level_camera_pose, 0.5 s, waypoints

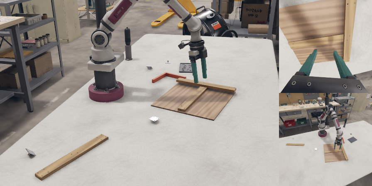R 260 559 1379, 14 99 -8, 71 -4 71, 56. Camera 1419, -1 41 91, 100 4 0
R565640595514599492571496571056

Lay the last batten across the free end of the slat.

R537637553508599491594495534061
